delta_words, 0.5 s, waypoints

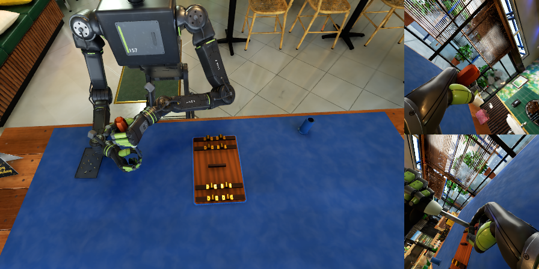R -244 699 339, 99 -7 12, 12 1 -99, 0, tips 18 39 106, 19 52 108, 6 45 64, -11 43 57, -22 41 51. L -320 528 335, -97 -2 -26, -26 18 95, 0, tips 35 -64 103, 20 -37 69, 5 -36 69, -9 -32 65, -21 -30 63. Base. Camera 824, -2 85 53, 100 2 0

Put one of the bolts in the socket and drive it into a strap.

R right 0t501504498i501496498m500500500r500500500l500500500 L near 5 ccw 3t499498499i501490488m500491488r499489486l500489484 B500500500
